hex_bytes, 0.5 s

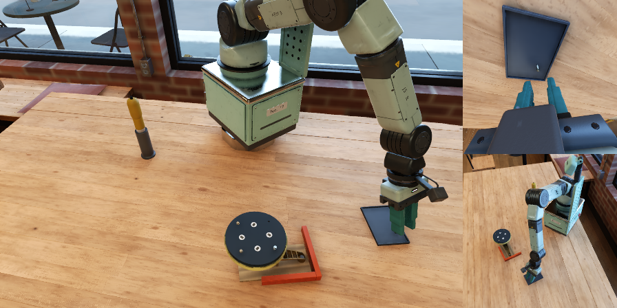R 386 621 416, 16 93 -33, 90 0 44, 26. Camera 667, -3 67 74, 100 4 0

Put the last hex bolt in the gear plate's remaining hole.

81A80B84B800800800B84
